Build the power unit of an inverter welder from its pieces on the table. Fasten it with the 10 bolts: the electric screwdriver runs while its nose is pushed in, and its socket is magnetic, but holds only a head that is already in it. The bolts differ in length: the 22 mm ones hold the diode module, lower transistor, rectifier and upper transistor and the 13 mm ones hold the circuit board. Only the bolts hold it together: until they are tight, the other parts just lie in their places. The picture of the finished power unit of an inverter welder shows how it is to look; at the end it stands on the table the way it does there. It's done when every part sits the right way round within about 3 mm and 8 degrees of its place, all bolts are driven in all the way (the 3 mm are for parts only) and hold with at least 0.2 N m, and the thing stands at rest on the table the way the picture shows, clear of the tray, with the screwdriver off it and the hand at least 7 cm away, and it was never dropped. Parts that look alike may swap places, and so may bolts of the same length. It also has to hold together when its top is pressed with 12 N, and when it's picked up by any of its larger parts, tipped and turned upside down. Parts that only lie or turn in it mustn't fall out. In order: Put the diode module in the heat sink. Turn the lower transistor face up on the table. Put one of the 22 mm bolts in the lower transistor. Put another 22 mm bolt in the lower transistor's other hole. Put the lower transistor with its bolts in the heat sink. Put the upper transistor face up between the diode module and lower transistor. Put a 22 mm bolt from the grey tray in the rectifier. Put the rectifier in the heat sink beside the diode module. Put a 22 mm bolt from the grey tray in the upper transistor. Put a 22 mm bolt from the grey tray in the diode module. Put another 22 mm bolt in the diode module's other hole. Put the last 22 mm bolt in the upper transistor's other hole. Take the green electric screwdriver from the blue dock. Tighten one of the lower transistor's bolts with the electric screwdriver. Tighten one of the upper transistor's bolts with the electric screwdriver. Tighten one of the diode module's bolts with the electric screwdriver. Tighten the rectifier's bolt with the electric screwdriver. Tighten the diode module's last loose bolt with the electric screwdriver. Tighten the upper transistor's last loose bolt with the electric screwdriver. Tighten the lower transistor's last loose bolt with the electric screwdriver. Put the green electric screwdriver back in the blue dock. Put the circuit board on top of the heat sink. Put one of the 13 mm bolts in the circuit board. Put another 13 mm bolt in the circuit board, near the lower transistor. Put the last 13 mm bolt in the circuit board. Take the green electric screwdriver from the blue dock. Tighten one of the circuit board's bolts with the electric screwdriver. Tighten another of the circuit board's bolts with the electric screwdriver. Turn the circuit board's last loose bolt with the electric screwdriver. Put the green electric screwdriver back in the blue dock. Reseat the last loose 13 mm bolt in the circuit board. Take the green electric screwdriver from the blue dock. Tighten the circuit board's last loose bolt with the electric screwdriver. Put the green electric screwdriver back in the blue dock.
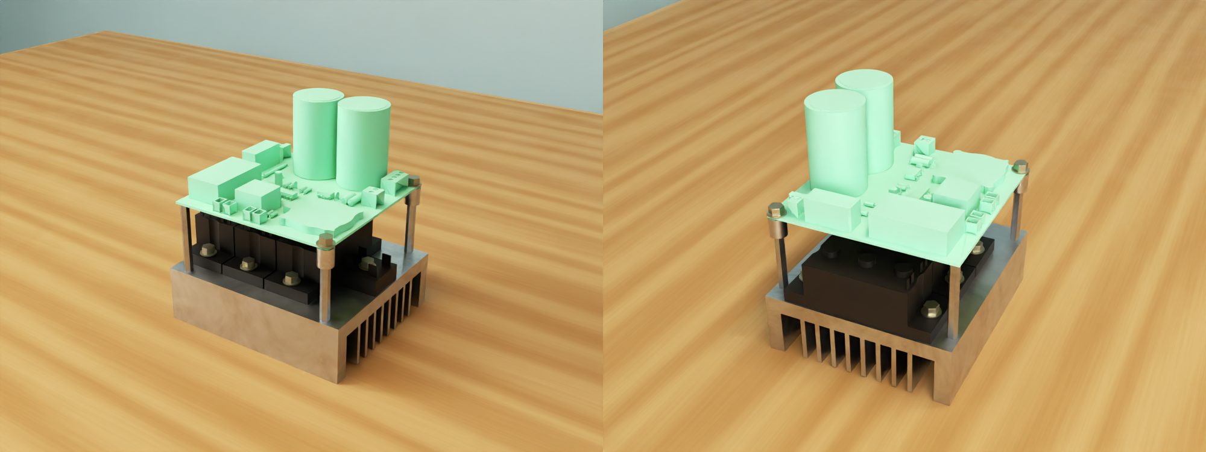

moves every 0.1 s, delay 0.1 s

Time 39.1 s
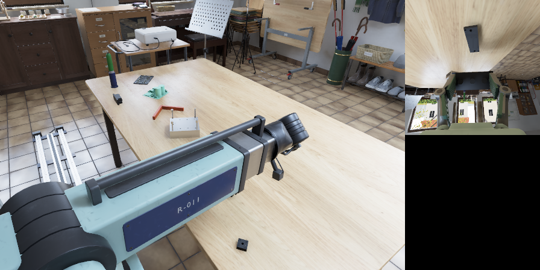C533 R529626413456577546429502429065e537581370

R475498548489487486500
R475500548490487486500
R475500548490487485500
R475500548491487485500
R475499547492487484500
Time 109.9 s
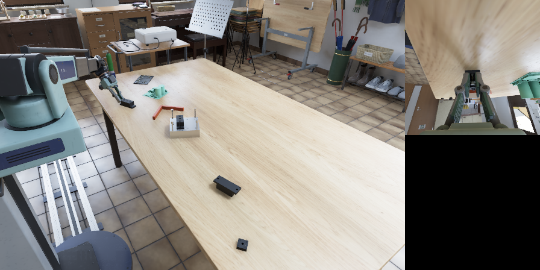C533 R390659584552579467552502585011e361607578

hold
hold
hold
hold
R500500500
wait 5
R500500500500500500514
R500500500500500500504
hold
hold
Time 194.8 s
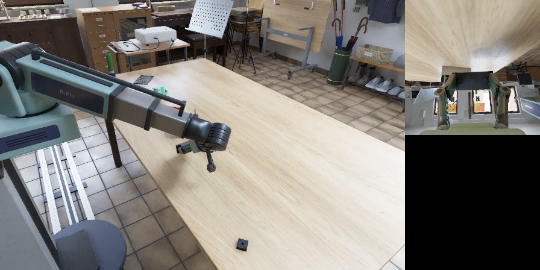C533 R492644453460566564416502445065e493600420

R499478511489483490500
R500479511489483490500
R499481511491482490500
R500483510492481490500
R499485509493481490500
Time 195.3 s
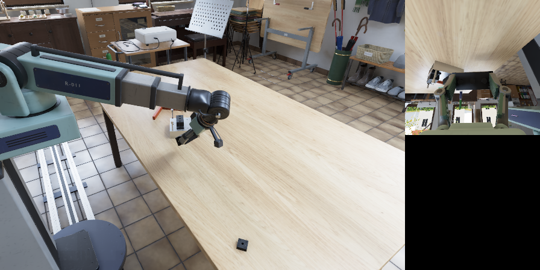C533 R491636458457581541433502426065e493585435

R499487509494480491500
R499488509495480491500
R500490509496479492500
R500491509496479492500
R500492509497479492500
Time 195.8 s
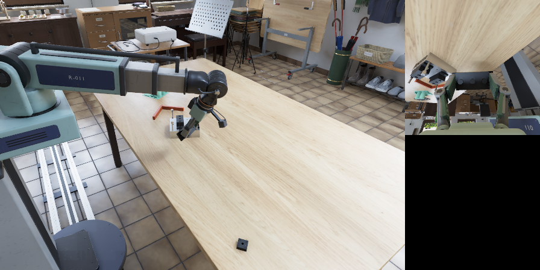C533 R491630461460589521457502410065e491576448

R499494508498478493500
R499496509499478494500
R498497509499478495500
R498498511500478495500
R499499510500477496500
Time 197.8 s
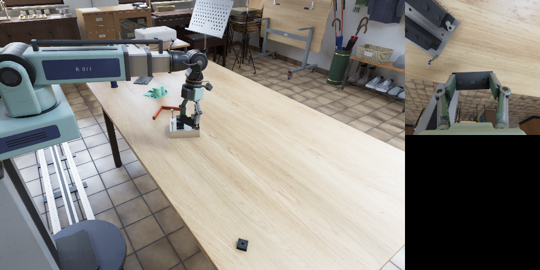C533 R491628476486598487577502436065e475570477

R500500510504478498500
R500500510504478498500
R499499511504477498500
R499499511504477498500
R499499511504477499500
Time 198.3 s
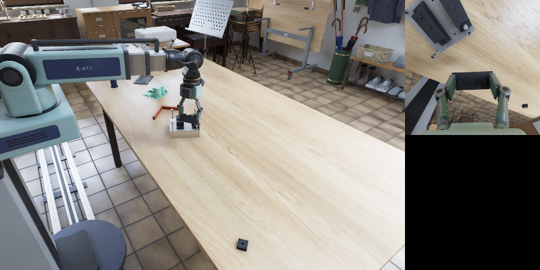C533 R491629480493599489594502465065e471570479

R499499511504478499500
R499499511504478500500
R498499511504478500500
R499500511504477500500
R499500511504477500500
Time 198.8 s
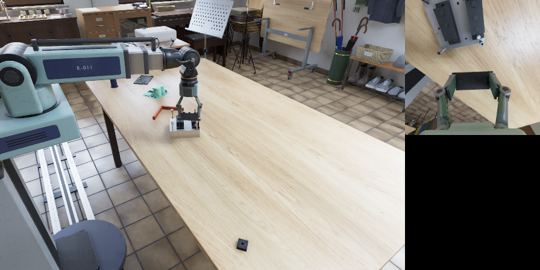C533 R491628484497600493600503497065e468569480

R499500511504477500500
R498500511504478501500
R498500511504478501500
R498500510504478501500
R499500510504477502500
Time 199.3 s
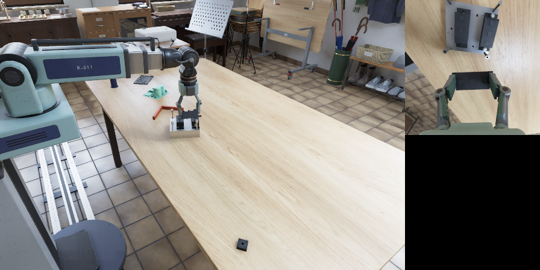C533 R491629489498600498595502530065e467569481

R499499510504477502500
R500500510504477502500
R499500511504478503500
R499501511504478503500
R499501511504478504500
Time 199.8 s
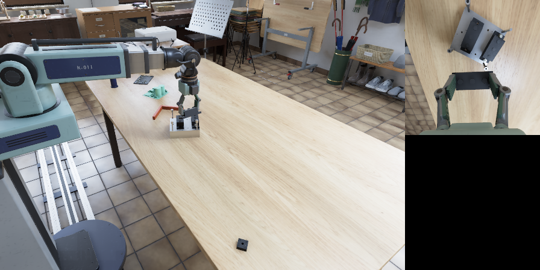C533 R491629494495600503580502560065e469569482

R499502511504478504500
R499502511504478505500
R498502511504478505500
R498502511504478506500
R497503512504479507500
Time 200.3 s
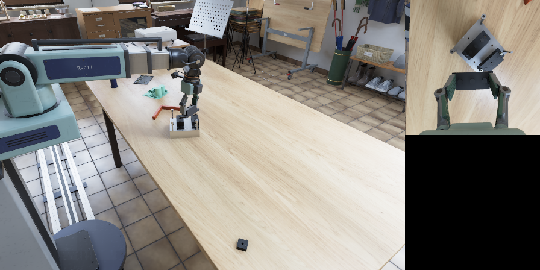C533 R491630499487599506557502582065e473570485

R497504513504479508500
R497505513503479509500
R497505514503479509500
R497505514502479510500
R497505514502480510500
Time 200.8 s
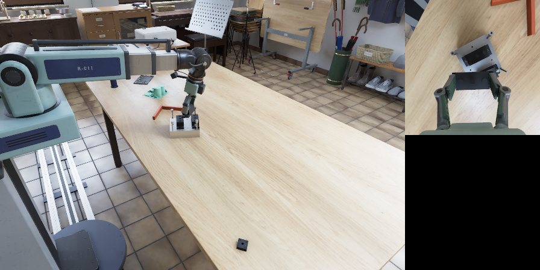C533 R490632505475597505528502596065e480573490

R497504513502480511500
R497505513501480511500
R498509512501481510500
R499514512500483509500
R499518508500489506500
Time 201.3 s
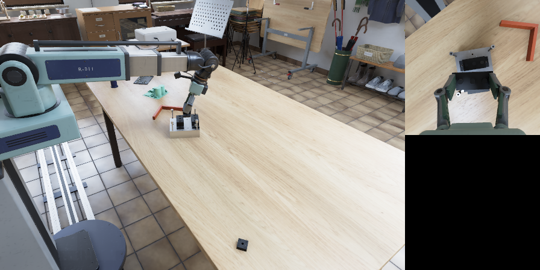C533 R488634511460592498499502600065e488578499

R500518504
R500513501500498501500
R500507500
hold
hold
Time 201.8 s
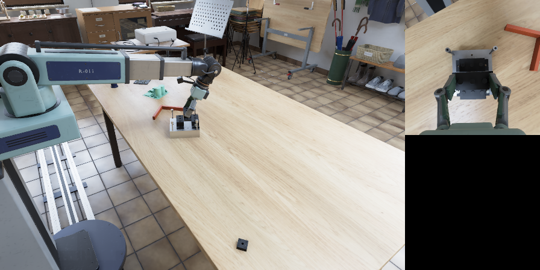C533 R488640513455589494489501599065e491584504

hold
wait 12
R501501500499500500500
R501502500498500500500
R501504500
R500505500
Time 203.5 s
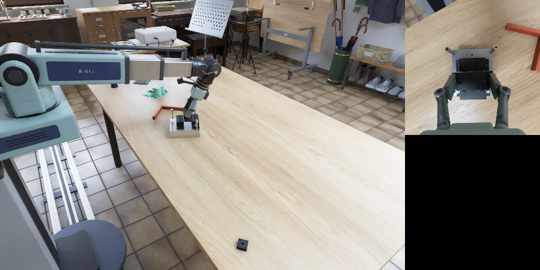C533 R488641513455589492489503599065e491585504

R500506500
R500506500
R500506500
R500506500
R500507500
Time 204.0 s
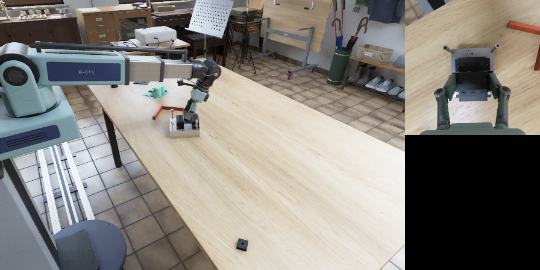C533 R488644513455589492489503599065e491587504

R500507500
R500507500
R500506500
R500506500
R500506500
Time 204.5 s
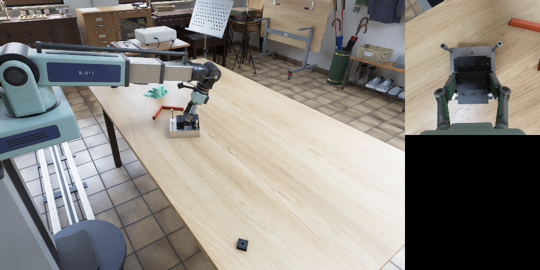C533 R488646513455589492489503599065e491589504

R500507500
R500507500
R500506500
R500505500
R500505500
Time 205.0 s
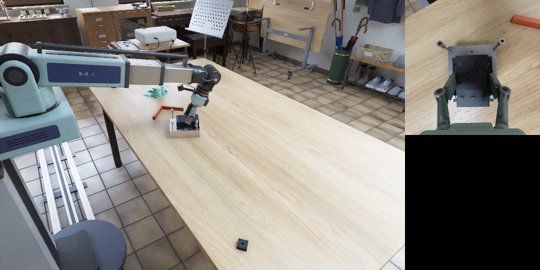C533 R488649513455589492489503599065e492592504

R500504500
R500504500
R500505500
hold
R500500500500500500500
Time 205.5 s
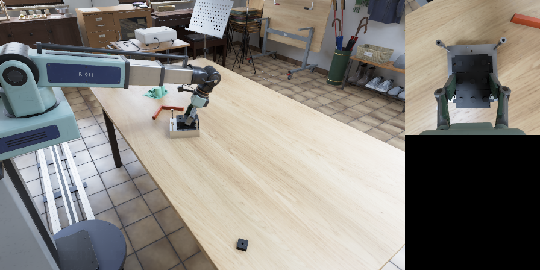C533 R488650513455589493489502599065e492593504

hold
hold
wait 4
R500500500500500500514
R500500500500500500510
hold
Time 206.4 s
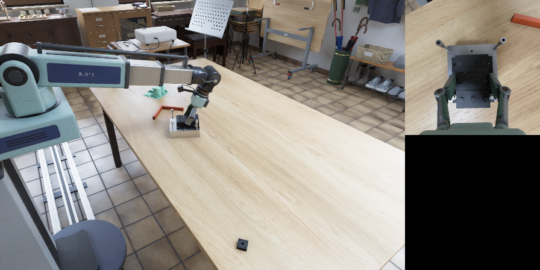C533 R488650513455589493489502599065e491593504

hold
hold
hold
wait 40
R501494500
R502482500
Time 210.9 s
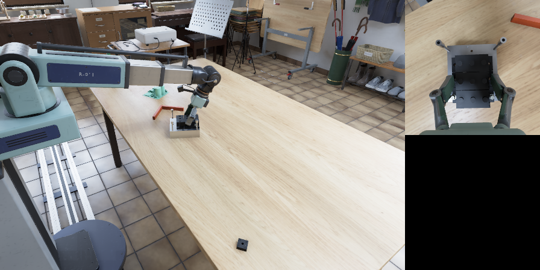C533 R488650513455589493489502599076e491593504

R501469502
R497460506
R491457515
R485457527500500501500
R480461539500501501460
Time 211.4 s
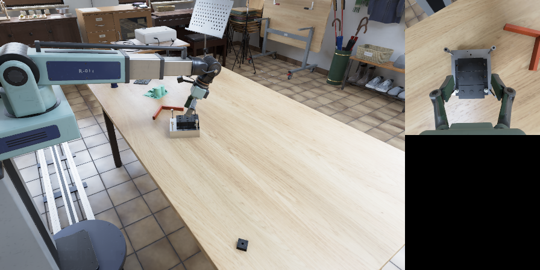C533 R488638515456589493489502599076e491582505

R476468547500501502460
R473476552500502503460
R471483555501502503460
R469488557501502503481
R468491558501502503500
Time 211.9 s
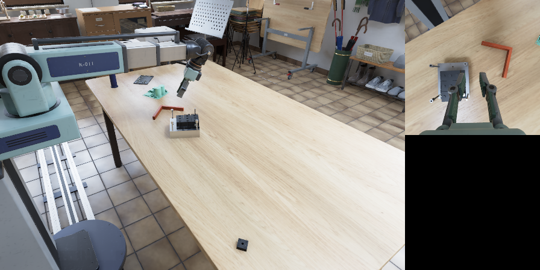C533 R478625534454588494490502600020e484572521

R468493559501503503500
R470495559502503504500
R471496559502503504500
R471497560502503504500
R471498561502503503500
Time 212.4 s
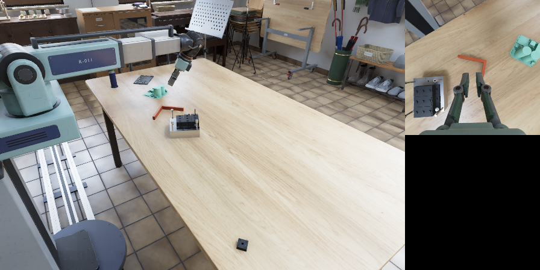C533 R465622559449586497494500600015e476570542

R471500562502503503500
R472500562502502503500
R472500561502502503500
R473500559501503504500
R473502557502503504500
